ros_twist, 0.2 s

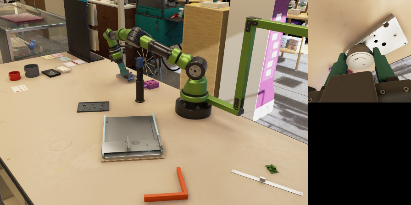R 25 -512 62, -24 22 -94, -58 -82 -4, 52. Camera 991 820 658, -60 -67 -44, -75 66 2

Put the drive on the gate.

twist: {linear: {x: 0.006, y: 0.001, z: 0.053}, angular: {x: 0.00, y: 0.00, z: 0.00}}
gripper: {position: 0.042}
